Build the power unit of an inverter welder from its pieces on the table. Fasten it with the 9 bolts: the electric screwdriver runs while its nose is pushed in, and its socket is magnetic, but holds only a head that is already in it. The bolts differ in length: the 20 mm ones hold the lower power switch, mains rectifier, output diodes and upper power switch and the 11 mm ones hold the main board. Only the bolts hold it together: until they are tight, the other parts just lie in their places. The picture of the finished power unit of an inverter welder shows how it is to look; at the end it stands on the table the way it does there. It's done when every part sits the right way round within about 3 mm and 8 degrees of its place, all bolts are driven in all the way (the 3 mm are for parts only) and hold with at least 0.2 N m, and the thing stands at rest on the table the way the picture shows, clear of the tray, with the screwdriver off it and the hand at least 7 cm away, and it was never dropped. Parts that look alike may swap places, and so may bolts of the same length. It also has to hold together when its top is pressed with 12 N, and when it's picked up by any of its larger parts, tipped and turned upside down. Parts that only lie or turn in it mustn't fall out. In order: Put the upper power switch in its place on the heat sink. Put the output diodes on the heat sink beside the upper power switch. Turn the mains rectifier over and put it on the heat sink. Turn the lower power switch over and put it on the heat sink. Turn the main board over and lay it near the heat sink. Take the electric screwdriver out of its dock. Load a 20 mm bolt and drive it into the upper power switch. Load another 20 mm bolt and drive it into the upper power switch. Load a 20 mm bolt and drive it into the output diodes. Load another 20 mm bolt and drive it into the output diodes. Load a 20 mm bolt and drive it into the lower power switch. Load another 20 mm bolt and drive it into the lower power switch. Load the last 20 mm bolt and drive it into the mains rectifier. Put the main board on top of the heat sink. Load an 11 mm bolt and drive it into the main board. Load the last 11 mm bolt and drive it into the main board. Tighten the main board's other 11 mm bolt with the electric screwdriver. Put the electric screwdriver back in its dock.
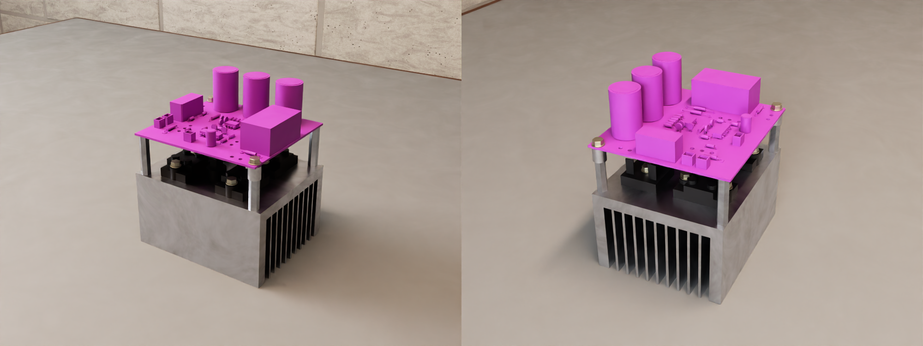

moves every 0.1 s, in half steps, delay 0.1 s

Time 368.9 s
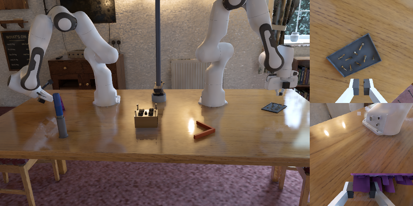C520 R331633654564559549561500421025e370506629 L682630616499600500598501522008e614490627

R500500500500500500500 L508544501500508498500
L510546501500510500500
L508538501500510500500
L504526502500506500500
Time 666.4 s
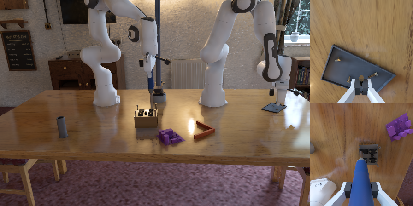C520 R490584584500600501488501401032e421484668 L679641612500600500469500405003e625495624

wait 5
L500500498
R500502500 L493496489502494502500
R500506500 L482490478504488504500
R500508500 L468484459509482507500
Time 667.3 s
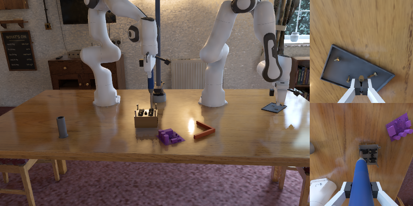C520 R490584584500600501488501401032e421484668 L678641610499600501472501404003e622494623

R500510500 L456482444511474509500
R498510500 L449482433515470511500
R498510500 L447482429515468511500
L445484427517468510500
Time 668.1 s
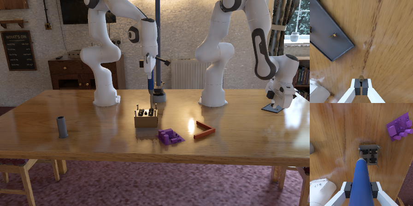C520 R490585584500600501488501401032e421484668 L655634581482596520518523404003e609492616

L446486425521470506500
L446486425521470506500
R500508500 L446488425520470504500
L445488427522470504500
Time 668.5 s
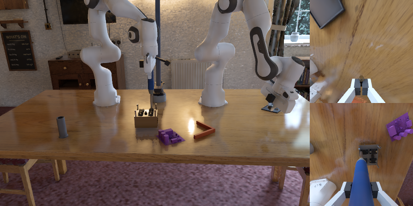C520 R490585584500600501488501401032e421484668 L645631567474592529535537414003e606494609

R498510500 L441488432522470504500
L440486438522470502500
L440486446524472502500
R500508500 L439488454524472502500
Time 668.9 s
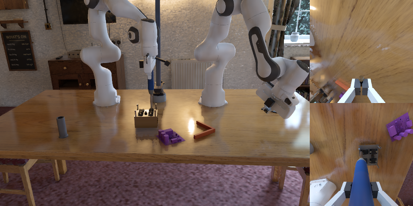C520 R490585584500600501488501401032e421484668 L631628552465585539554552434003e603498602

L438488458526472499500
R500510500 L434486464526474499500
L431486473526474499500
L430486481528474497500
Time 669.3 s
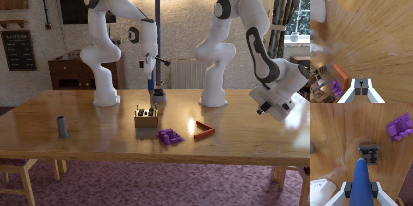C520 R490585584500600502488502401032e421484667 L619625545458578546565561455003e600501597

L428486487528476497500
L427484493530478497500
L424484500530478497500
L420486508530478495500
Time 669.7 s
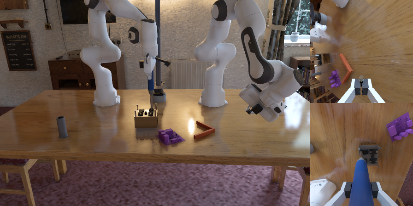C520 R490586584500600502488501401032e421484667 L604622542451569553573566481003e596503594

L419486516530478495500
L418484522532478495500
L416484526532480495500
L417484530531482493500
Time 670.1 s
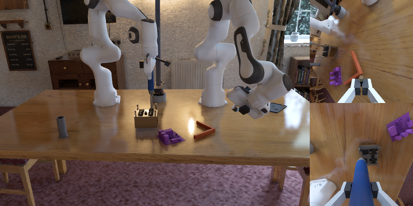C520 R490586584500600502489502401032e421484667 L586619546445558560577563509003e592502595

L415484533531482493500
L415484533533484493500
L415486535533484493500
L415486535533486493500
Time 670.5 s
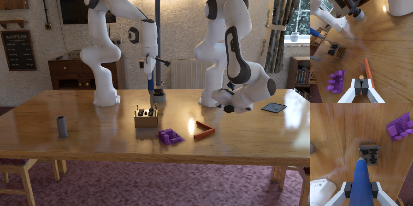C520 R490586584500600502488502401032e421484667 L568616553440547565578553533003e588501596

L415488535533486491500
L415490533533488491500
L415492533535488490500e470504497
L415498533535488490500
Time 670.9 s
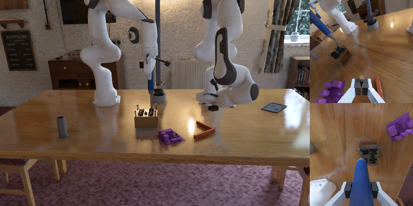C520 R490586584500600502488502401032e421484667 L550613560436534569577536553003e582501597

L415504535535490490500
L421510532533492491500
L423512532533492491500
L434512527527494491500
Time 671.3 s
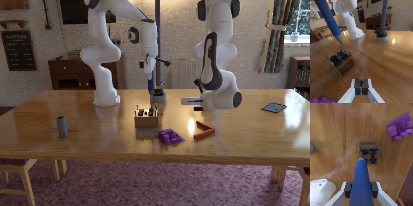C520 R490586584500600502488502401032e421484667 L532614567434521572575515564003e577504594

L448512521521496494500
L465508514516496496500
L479506508510496497500
L490502503504498498500
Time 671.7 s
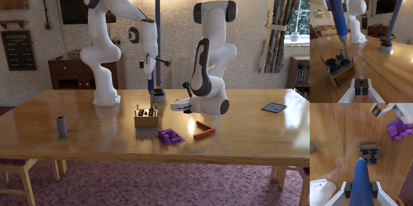C520 R490586584500600502488502401032e421484667 L522616571432513572573501568003e573507592

L496502502502500500500
hold
L500500500
hold
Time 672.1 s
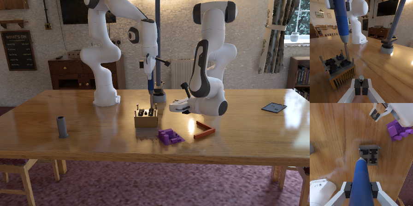C520 R490586584500600502488502401032e421484667 L521616572432512573573500568003e573507592

hold
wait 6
R498496500
R498484502
R500470502
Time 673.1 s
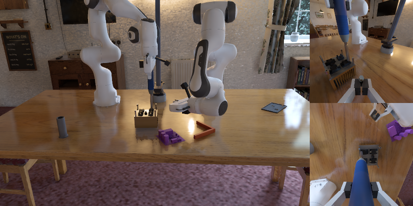C520 R490584584501600501488501401032e421484668 L521616572432512573573500568003e573507592

R504452500
R521436490500500502500
R542432482
R567444469
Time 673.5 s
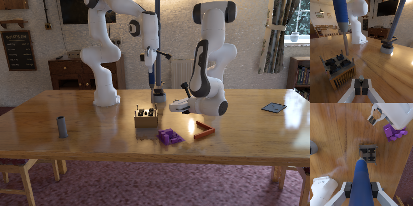C520 R494573582500600501488501401032e421484669 L521616571432513573573500568003e573507592

R585464461 L500500500
R591476461
R587476463
R573480469
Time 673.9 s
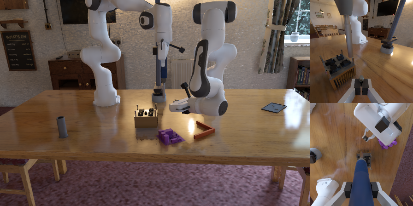C520 R512566575499600501488501401032e426486653 L521616572432513573573500568003e573507592

R558486474
R540490482
R527492489
hold
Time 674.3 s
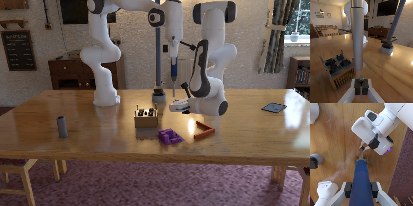C520 R521564570499600501488501401032e430489644 L521616571432513573573500568003e573507592

R504498500
hold
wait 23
R500502500
R502512500
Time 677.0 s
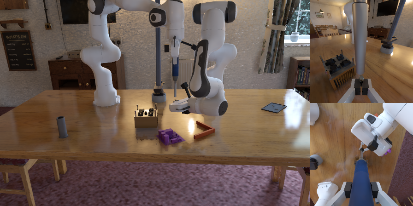C520 R522564570500600501488501401032e430490644 L521616571432512573573500568003e573507592

R504518500
R502516502
R500512502
R500510500
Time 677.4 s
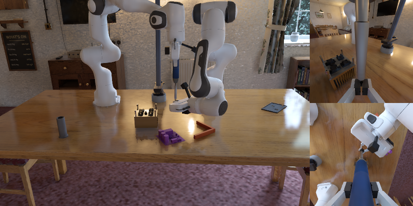C520 R522568570499600501488501401032e431490643 L521616571432513573573500568003e573507592

R500510500
R500512500
R500512500
hold
